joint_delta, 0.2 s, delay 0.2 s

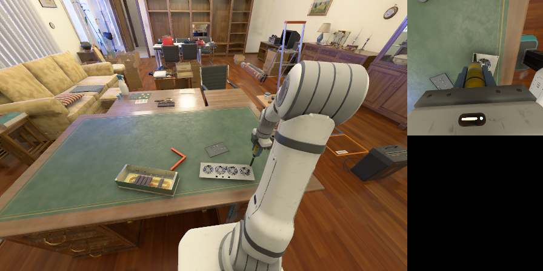R joints 27 18 116 0 46 -119, 463 -203 155, 1 1 -100, -100 -3 -1, 33. Torso joints 430. Base. Camera 7 140 709, 74 -9 -66, -12 -99 0

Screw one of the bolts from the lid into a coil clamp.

R500506503500491500467 B500500500
